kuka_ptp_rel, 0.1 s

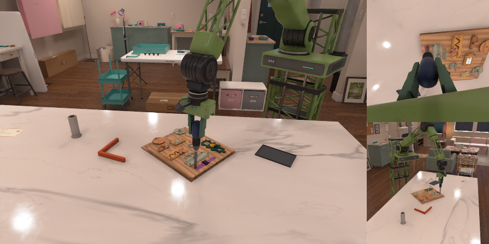R joints -5 57 92 0 31 -5, 936 74 166, 0 0 -100, 18 -98 0, 34. Torso joints 816. Base. Camera 1478 572 593, -62 -64 -45, -72 69 0

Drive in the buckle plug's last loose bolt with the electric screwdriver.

GRIP(23.7)
